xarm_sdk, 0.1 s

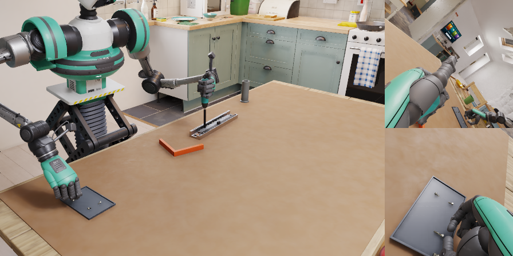R 462 -396 23, -13 11 -99, 99 2 -13, 1, tips 17 35 106, 18 59 108, 6 43 74, -10 40 66, -21 39 60. L 411 217 224, -18 -98 2, -98 18 -2, 0, tips 65 -96 79, 22 -46 81, 5 -44 81, -11 -37 78, -29 -51 78. Base. Camera 1334 -843 658, -60 69 -41, 75 66 1
right.set_servo_cartesian([461.6, -396.5, 23.1, -172.7, -6.3, 90.1])
right.set_gripper_position(8)
right.move_thumb(17.3, 35.2, 106.2)
right.move_index(18.2, 58.7, 108.1)
right.move_middle(6.4, 43.5, 74.0)
right.move_ring(-10.0, 40.0, 66.0)
right.move_little(-21.3, 39.4, 59.6)
left.set_servo_cartesian([411.4, 216.7, 223.8, -40.7, -88.4, 120.5])
left.set_gripper_position(0)
left.move_thumb(64.9, -95.5, 79.3)
left.move_index(21.5, -45.7, 81.2)
left.move_middle(4.9, -43.6, 81.3)
left.move_ring(-11.3, -36.8, 77.8)
left.move_little(-29.2, -50.6, 77.6)
base.move(0.0, 0.0, 0.0)

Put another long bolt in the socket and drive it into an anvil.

right.set_servo_cartesian([461.3, -392.9, 17.8, -172.7, -6.3, 89.6])
right.move_thumb(17.2, 35.3, 106.2)
right.move_index(17.6, 59.3, 107.3)
right.move_middle(6.2, 43.7, 73.6)
right.move_ring(-10.0, 39.9, 66.0)
right.move_little(-20.8, 39.5, 59.0)
left.set_servo_cartesian([411.9, 217.5, 219.7, -10.4, -87.8, 90.3])
left.move_thumb(64.4, -95.5, 79.7)
left.move_index(21.5, -46.0, 78.3)
left.move_middle(4.9, -43.8, 77.4)
left.move_ring(-11.4, -37.5, 73.4)
left.move_little(-29.3, -50.4, 77.1)
